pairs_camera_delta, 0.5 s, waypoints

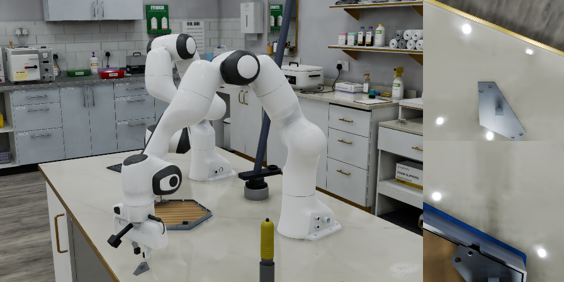R -208 223 1981, 1 97 23, 3 -23 97, 7. L -204 323 1465, 3 97 23, -75 -13 65, 30. Camera 707, -2 -97 -23

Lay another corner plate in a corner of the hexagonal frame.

R: position x=+0 y=+4 z=+2 grip=-7 | L: position x=+0 y=+0 z=+0
